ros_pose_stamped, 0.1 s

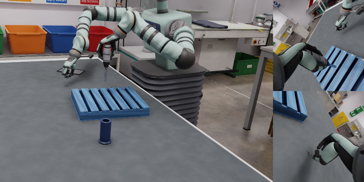R 603 -23 46, 5 -3 -100, 85 53 3, 0, tips 15 30 90, 15 48 92, 6 37 62. L 505 250 227, 0 0 -100, -91 41 0, 25, tips 13 -18 104, 20 -54 105, 5 -57 105. Base. Camera 1026 1486 567, -46 -82 -35, -88 46 9
right_pose: {position: {x: 0.6026, y: -0.0229, z: 0.0460}, orientation: {x: 0.484, y: 0.875, z: 0.000, w: 0.029}}
right_gripper: {position: 0.0000}
right_thumb: {thumb_x: 0.0147, thumb_y: 0.0303, thumb_z: 0.0901}
right_index: {index_x: 0.0153, index_y: 0.0484, index_z: 0.0918}
right_middle: {middle_x: 0.0056, middle_y: 0.0366, middle_z: 0.0622}
left_pose: {position: {x: 0.5053, y: 0.2502, z: 0.2271}, orientation: {x: 0.541, y: -0.841, z: 0.002, w: 0.000}}
left_gripper: {position: 0.0250}
left_thumb: {thumb_x: 0.0128, thumb_y: -0.0179, thumb_z: 0.1041}
left_index: {index_x: 0.0204, index_y: -0.0537, index_z: 0.1050}
left_middle: {middle_x: 0.0052, middle_y: -0.0572, middle_z: 0.1054}
base: {forward: 0.0000, left: 0.0000, turn_left: 0.000}

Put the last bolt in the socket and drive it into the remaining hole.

right_pose: {position: {x: 0.6047, y: -0.0235, z: 0.0434}, orientation: {x: 0.503, y: 0.864, z: -0.002, w: 0.003}}
right_thumb: {thumb_x: 0.0147, thumb_y: 0.0302, thumb_z: 0.0900}
right_index: {index_x: 0.0153, index_y: 0.0485, index_z: 0.0917}
right_middle: {middle_x: 0.0056, middle_y: 0.0368, middle_z: 0.0628}
left_pose: {position: {x: 0.5050, y: 0.2503, z: 0.2280}, orientation: {x: 0.541, y: -0.841, z: 0.002, w: 0.000}}
left_gripper: {position: 0.0104}
left_thumb: {thumb_x: 0.0148, thumb_y: -0.0415, thumb_z: 0.0969}
left_index: {index_x: 0.0182, index_y: -0.0430, index_z: 0.1015}
left_middle: {middle_x: 0.0054, middle_y: -0.0452, middle_z: 0.1006}
